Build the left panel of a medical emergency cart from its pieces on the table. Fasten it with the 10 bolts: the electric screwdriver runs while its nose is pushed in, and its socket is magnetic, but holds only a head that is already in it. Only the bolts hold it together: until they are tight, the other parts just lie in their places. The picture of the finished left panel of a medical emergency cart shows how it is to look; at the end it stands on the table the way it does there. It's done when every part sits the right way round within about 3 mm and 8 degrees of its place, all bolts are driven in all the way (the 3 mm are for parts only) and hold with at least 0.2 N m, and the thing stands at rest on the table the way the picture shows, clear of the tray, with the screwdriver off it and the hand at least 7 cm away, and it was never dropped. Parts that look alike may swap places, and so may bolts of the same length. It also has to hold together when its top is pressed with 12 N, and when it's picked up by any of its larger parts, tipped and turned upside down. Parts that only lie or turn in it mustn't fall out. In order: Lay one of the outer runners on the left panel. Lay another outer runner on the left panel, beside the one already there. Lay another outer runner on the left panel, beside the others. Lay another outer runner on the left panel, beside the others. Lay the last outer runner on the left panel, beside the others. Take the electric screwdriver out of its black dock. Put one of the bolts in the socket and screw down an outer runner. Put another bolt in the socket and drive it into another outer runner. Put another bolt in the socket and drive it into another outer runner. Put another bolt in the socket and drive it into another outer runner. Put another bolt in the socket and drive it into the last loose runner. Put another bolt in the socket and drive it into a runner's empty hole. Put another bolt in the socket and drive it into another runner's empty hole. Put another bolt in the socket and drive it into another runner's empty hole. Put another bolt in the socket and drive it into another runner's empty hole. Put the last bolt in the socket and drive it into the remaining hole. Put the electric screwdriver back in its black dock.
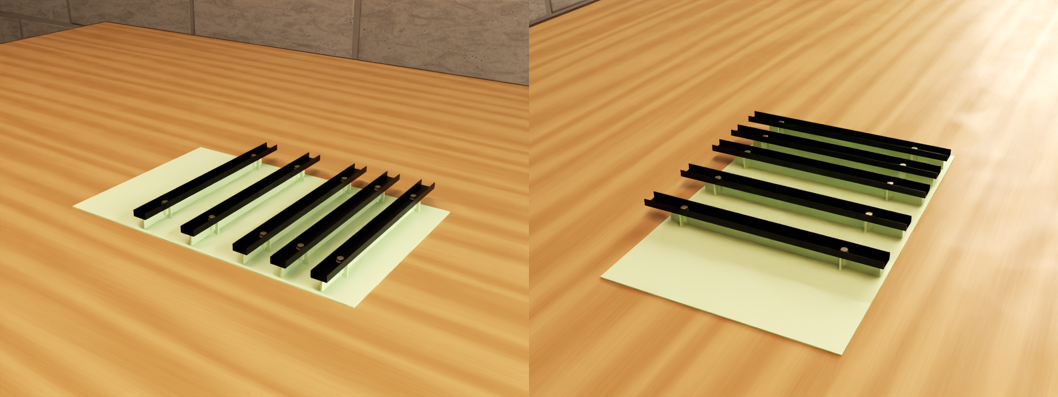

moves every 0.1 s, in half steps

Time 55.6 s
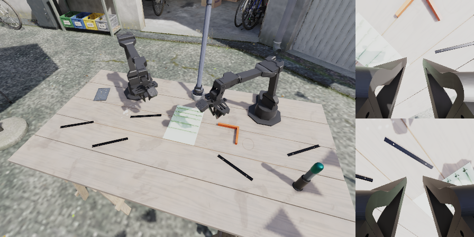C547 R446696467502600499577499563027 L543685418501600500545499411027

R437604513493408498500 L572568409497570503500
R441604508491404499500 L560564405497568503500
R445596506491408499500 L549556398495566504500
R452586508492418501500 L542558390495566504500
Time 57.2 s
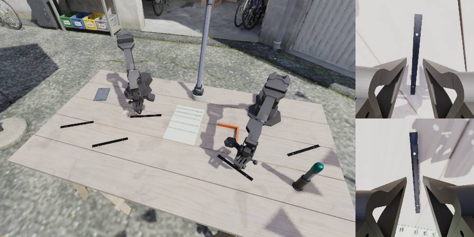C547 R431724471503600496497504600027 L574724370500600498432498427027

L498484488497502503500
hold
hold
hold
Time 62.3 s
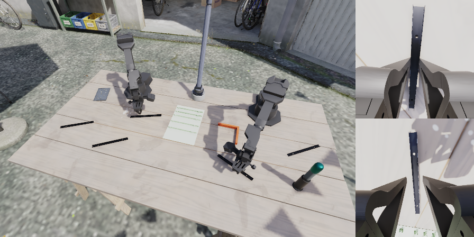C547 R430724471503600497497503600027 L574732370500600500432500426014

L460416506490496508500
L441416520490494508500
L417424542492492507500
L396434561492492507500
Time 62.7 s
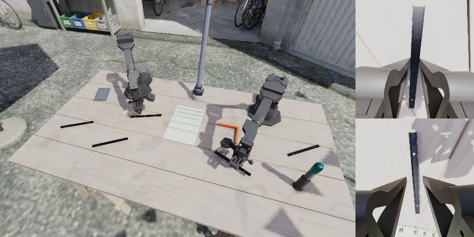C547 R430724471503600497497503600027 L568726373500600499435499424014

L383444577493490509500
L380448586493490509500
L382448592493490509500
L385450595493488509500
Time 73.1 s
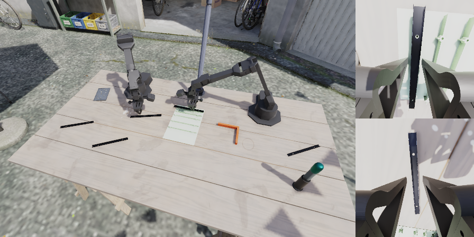C547 R430724471503600497497503600027 L517731483499600500473500404024

L480446498
L482432491
L483422481
L490420459501498510500
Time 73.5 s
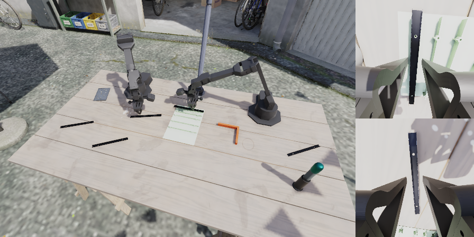C547 R430724471503600497497503600027 L517727482499600500472500404024

L499424435501494508503
L505434405499492509500
L509446380499490509500
L520458364499490509500
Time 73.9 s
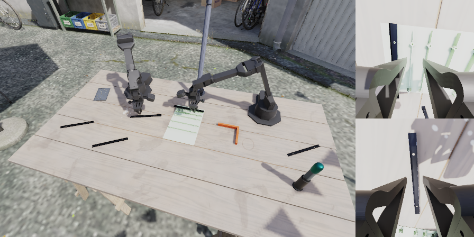C547 R430724471503600497497503600027 L519722469499600500476500403027

L529468357498490507500
L537468356498490507500
L542468358498490507500
L550468362498490507500
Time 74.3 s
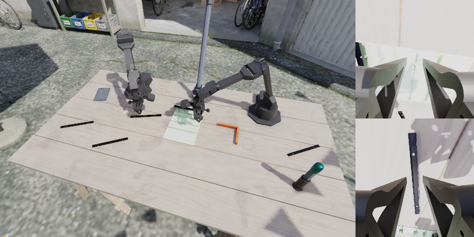C547 R430724471503600497497503600027 L525721446499600500481500402027

L556468364496490508500
L564468368496490508500
L572468371496490508500
L578470376496490508500
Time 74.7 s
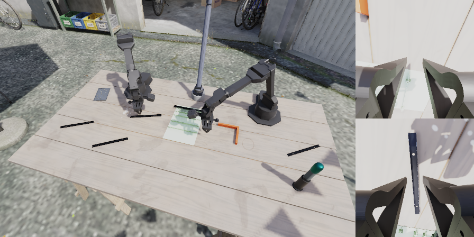C547 R430724471503600497497503600027 L536720426499600499486499401027

L583472380496488506500
L589474384496488506500
L597476388496490506500
L602474392496490506500
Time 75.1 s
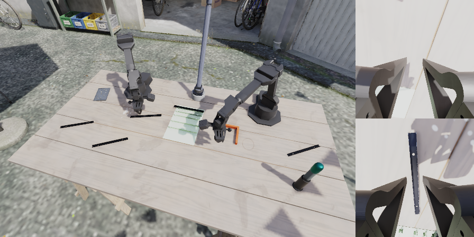C547 R430724471503600497497503600027 L550720408499600499491499400027

L607474399495488504500
L611474406495488504500
L615476416495490504500
L619478423493490505500
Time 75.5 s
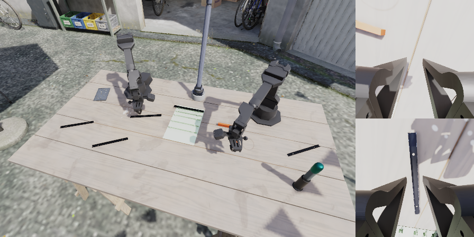C547 R430724471503600497497503600027 L568720393499600499497499400027

L624480430493488505500
L628482436493488505500
L635482443494488502500
L642480451494488502500
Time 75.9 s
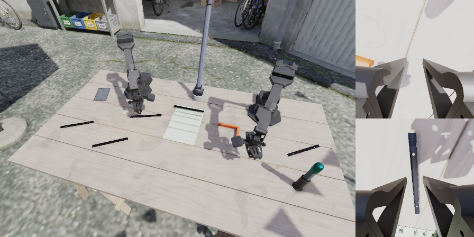C547 R430725471503600497497503600027 L589721384499600499503499400027

L644478456494488502500
L645478467494488502500
L646478477494488500500
L646482487494488500500
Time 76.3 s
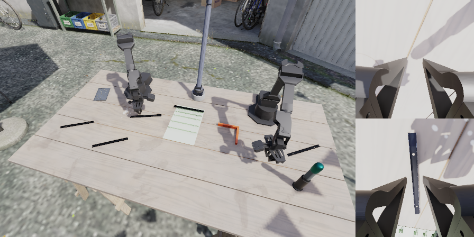C547 R430725471503600497497503600027 L612721379500600499509499400027

L644484494494488500500
L643486503494488500500
L641488510494488500500
L641488521494488500500
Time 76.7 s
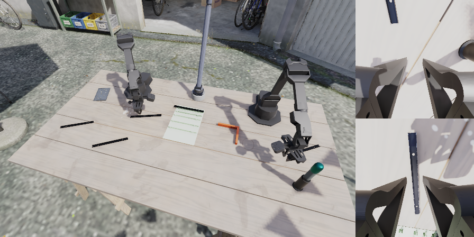C547 R430725471503600497497503600027 L635722380500600499515499401027

L642490531493488498500
L640490543493488498500
L637490554495486498500
L632488564495486498500
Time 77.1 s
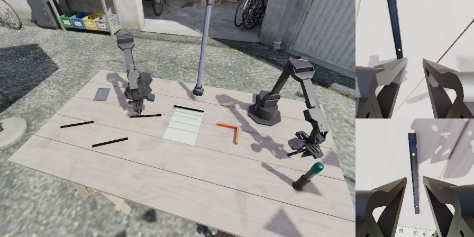C547 R430725471503600497497503600027 L657723387500600499522499402027

L628488570495486498500
L613488571495488498500
L595488566495490498500
L572488553497492497500
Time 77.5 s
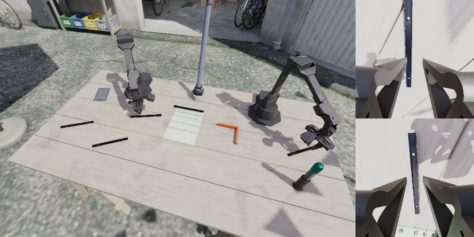C547 R430725471503600497497503600027 L675723399500600499528499404027

L550488540
L529486522
L516486509495498498500
hold
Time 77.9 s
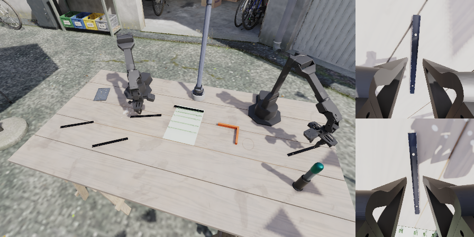C547 R430725471503600497497503600027 L679723403501600499530499405027

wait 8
L503488497
L501492497497500499500
L499500498
L499508498
L501522497
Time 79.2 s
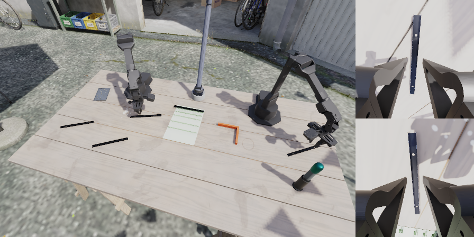C547 R430725471503600497497503600027 L679724403501600499530499405027

L501536497
L501542497
L501540497
L501532497
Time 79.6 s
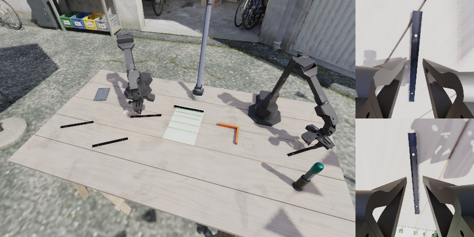C547 R430725471503600497497503600027 L679730403501600499530498405027

L501522497
L499512498
hold
hold
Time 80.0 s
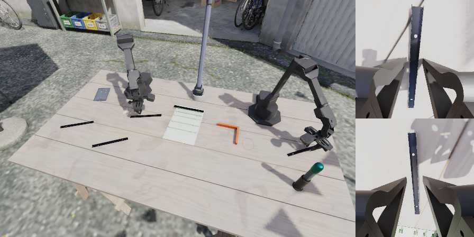C547 R430725471503600497497503600027 L679733403501600498530498405027

hold
L499498498500500500496
hold
L499498498500500500496
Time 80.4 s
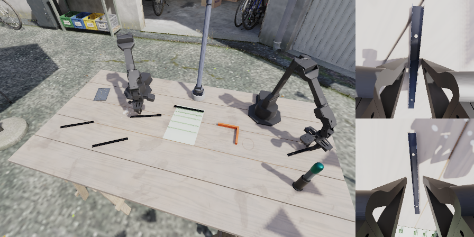C547 R430725471503600497497503600027 L679734403501600499530499405023

hold
L501496497498500501496
hold
L501496497498500501496
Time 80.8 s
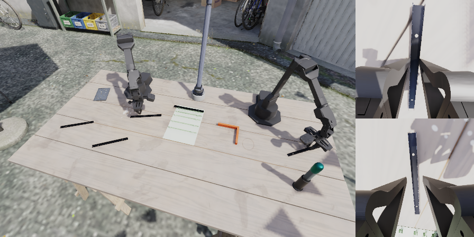C547 R430725471503600497497503600027 L679734403500600499530499405015

hold
L503496497499500498496
hold
hold
L503496497497500499505
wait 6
L504488492
L507480485494500496500
L507472483
L507466483
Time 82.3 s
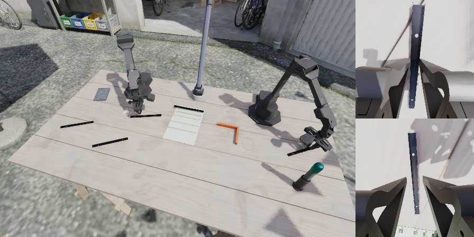C547 R430725471503600497497503600027 L679733403500600499530499405013

L504454480492500496500
L498442475
L484440465492502496500
L467446454495504498500
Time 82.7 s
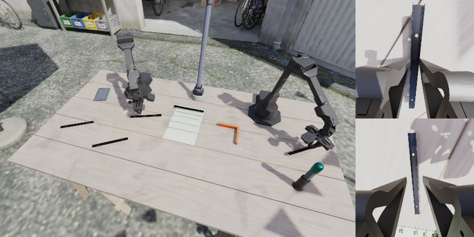C547 R430725471503600497497503600027 L678728401500600499530499405013

L442454437495508498500
L421458424495510498500
L401464416495512498500
L388470414496514499500
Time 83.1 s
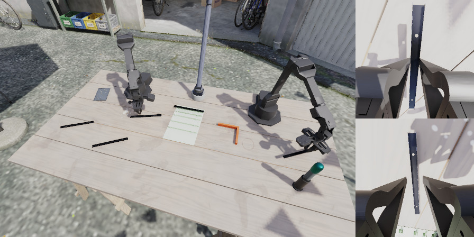C547 R430725471503600497497503600027 L665724391500600499525499403013

L379478421496514499500
L375478427496514499500
L370478437494512500500
L364478444494512500500
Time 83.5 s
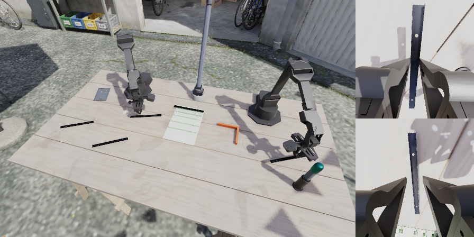C547 R430725471503600497497503600027 L645723382500600499519499402013

L360478451494512502500
L358480458496514501500
L355482468496514501500
L352484477496512501500
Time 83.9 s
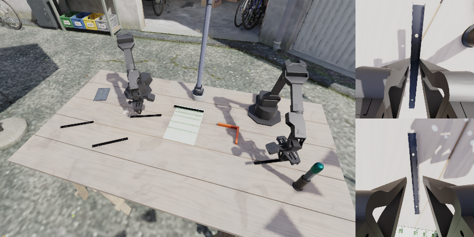C547 R430725471503600497497503600027 L623722377500600499512499401013

L349482487494512502500
L350480495494512502500
L351478505494512502500
L353478515495512504500
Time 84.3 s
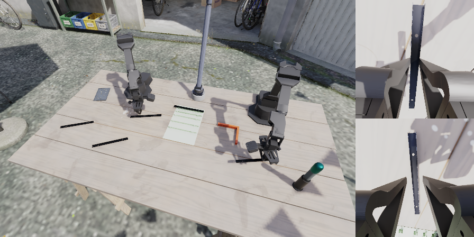C547 R430725471503600497497503600027 L600721379500600499506499400013

L356478525495512504500
L357478533497512503500
L358478543497510503500
L360476549497510503500
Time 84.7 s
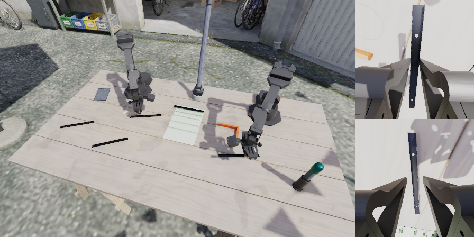C547 R430725471503600497497503600027 L578720385500600499500499400013

L363476556495510504500
L365476562495512504500
L368480571495512504500
L373480578498512505500
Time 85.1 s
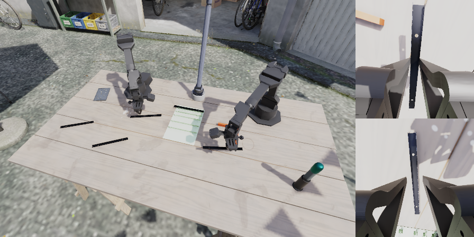C547 R430725471503600497497503600027 L558719397499600499494499400013

L379480584498510505500
L385480589498510505500
L389480596498510505500
L394480603498510505500
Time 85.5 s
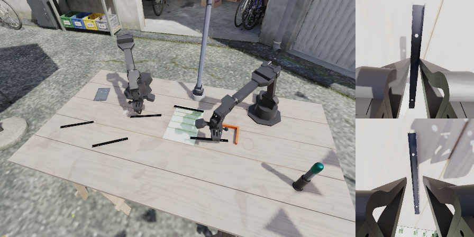C547 R430725471503600497497503600027 L542719412499600499488499401013

L399480611498510505500
L405482618498510505500
L410480620498512505500
L416480622498512505500
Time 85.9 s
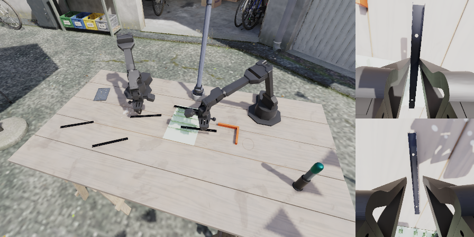C547 R430725471503600497497503600027 L528719431499600499483499401013

L422478624498510507500
L429478631498510507500
L437480634500510506500
L444482638500510506500
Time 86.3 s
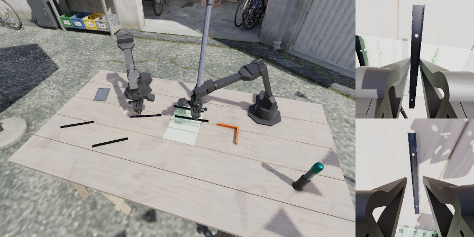C547 R430725471503600497497503600027 L519718451499600499478499403013

L451486633500510506500
L456492623500508506500
L466502603499508504500
L479514579
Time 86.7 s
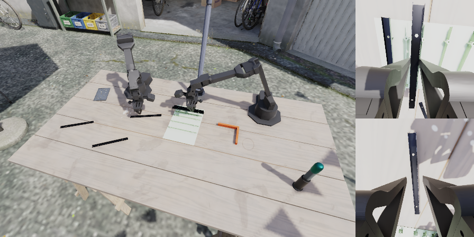C547 R430725471503600497497503600027 L514720470499600499473499404013

L487516549
L490514525499500504500
L495510510501500502500
hold
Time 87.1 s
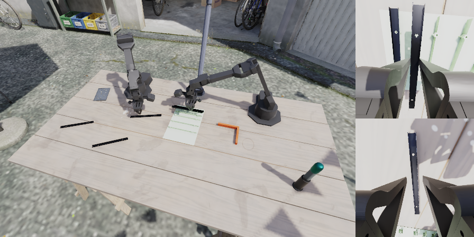C547 R430725471503600497497503600027 L514724475499600499472499404013

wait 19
L496490501
L497490497
L496494495
L495504493
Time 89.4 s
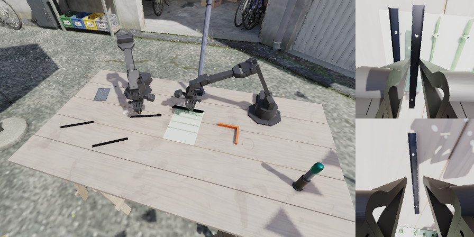C547 R430725471503600497497503600027 L514725475499600499472499404013

L497514492
L499522492
L500522494
L498514494
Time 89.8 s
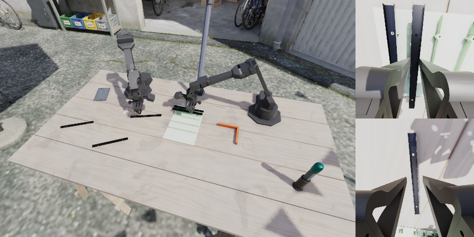C547 R430725471503600497497503600027 L514729474499600499472499404013

L496506495
hold
hold
hold
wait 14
